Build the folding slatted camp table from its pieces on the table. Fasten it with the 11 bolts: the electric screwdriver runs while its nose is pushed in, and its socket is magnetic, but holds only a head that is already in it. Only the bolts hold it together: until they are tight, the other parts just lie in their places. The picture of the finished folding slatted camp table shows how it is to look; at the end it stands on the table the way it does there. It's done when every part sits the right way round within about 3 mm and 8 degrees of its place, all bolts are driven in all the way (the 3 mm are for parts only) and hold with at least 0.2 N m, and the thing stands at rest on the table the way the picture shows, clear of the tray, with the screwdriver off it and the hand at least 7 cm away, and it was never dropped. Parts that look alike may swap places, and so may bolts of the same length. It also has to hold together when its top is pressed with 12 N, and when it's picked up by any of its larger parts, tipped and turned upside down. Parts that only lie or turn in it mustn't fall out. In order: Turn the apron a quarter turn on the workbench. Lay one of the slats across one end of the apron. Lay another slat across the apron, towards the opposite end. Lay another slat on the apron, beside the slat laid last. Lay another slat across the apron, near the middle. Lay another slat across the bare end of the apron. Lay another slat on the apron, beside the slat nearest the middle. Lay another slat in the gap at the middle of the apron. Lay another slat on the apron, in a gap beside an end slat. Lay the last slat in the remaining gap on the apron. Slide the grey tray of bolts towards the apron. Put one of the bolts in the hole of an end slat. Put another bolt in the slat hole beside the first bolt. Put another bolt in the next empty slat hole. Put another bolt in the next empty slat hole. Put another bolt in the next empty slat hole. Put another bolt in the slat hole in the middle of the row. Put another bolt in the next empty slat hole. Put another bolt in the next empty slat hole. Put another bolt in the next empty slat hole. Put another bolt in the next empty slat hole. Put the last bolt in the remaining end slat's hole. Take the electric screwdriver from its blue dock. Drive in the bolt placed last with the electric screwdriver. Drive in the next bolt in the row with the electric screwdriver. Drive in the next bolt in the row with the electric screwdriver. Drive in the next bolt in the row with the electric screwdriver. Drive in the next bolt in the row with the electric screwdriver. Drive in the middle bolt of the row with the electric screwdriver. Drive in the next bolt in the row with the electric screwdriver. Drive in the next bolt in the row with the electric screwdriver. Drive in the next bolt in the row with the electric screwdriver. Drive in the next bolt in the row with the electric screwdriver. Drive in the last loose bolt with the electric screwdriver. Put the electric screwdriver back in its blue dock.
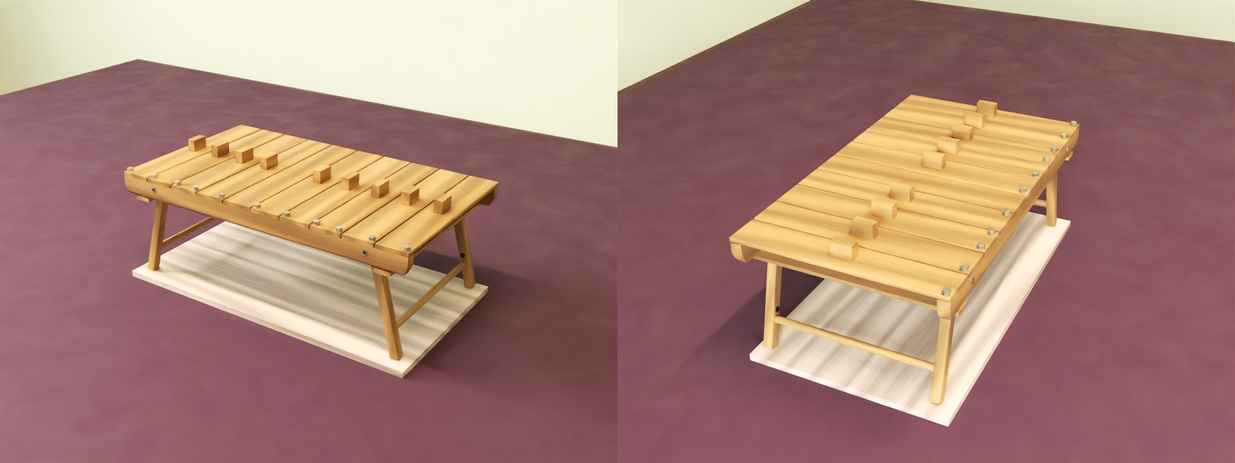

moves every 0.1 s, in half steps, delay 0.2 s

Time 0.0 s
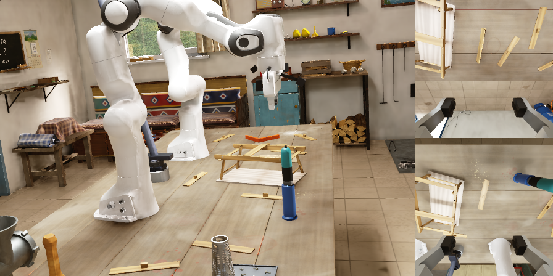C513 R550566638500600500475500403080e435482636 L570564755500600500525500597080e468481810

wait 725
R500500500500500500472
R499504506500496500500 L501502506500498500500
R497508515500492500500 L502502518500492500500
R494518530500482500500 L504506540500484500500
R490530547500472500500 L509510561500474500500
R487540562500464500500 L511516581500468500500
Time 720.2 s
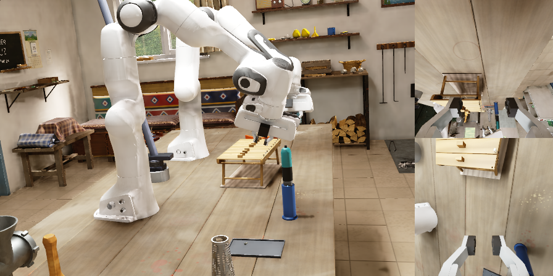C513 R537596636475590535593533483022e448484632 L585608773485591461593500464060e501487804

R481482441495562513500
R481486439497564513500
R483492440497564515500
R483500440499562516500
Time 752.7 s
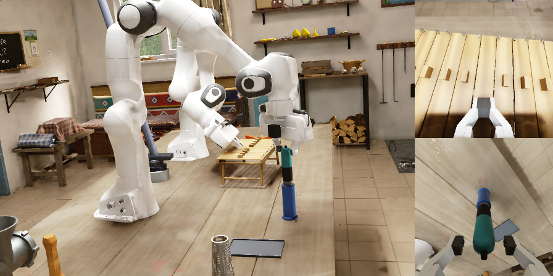C513 R551596593499600499551500414056e454486628 L525616707570569481474500403000e490487785

hold
hold
R500500500500500500460
R500500500500500500460
R500500500500500500460
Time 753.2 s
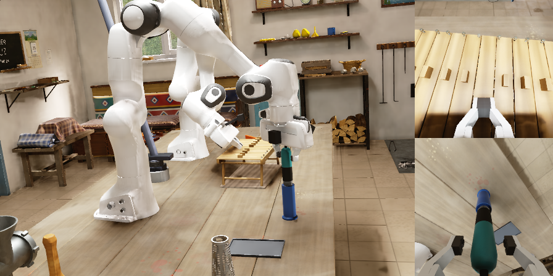C513 R552599593499600499551500414056e456487627 L525616707570569481474500403000e490487785

hold
R500500500500500500460
hold
hold
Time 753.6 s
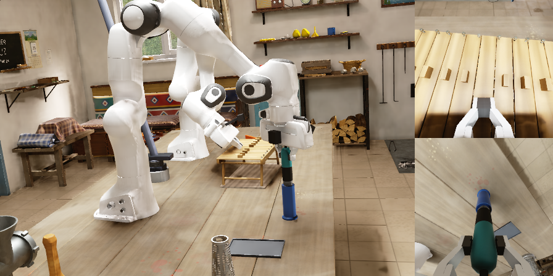C513 R552599593499600499551500414031e456487627 L525616707570569481474500403000e490487785

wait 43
L500508502
L500510502
hold
hold
hold
hold
hold
hold
hold
hold
hold
hold
hold
hold
hold
hold
hold
hold
R500490500
R500478500
R502454500
R502430500
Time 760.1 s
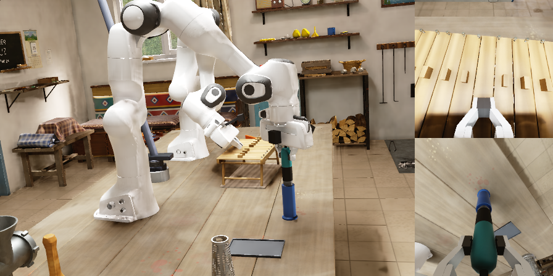C513 R551599593499600499551500414031e456487627 L525616707570569481474500403000e490487785

R502410500
R502402502
R503400503
R502400508
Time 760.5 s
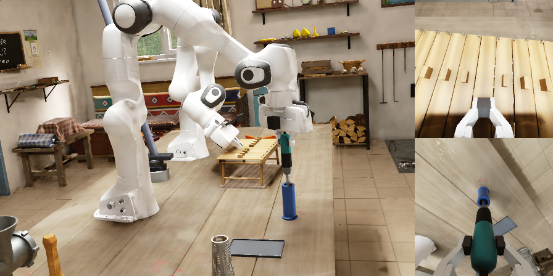C513 R552589593499600499551500414031e449484628 L525616707570569481474500403000e490487785

R497416525
R494436546
R490464570
R486482587
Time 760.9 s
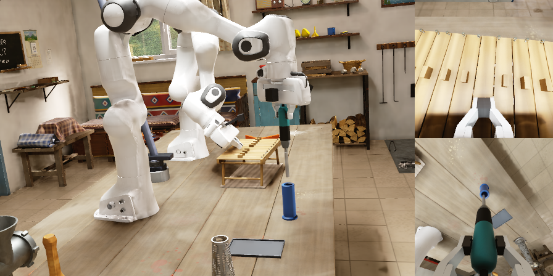C513 R551566595500600499551500414031e441483629 L525616707570569481474500403000e490487785

R485494599
R485496601
R485498601
R483498600502500500500
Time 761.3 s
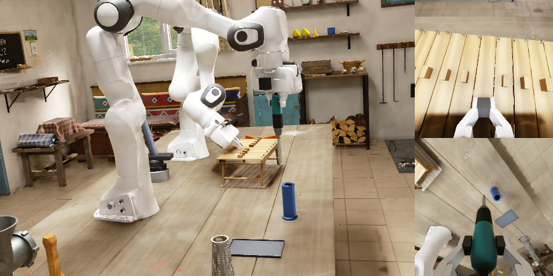C513 R549561612499600499551499414031e434482632 L525616707570569481474500403000e490487785

R483496600
R485496599
R485496599e490500500
R485496599
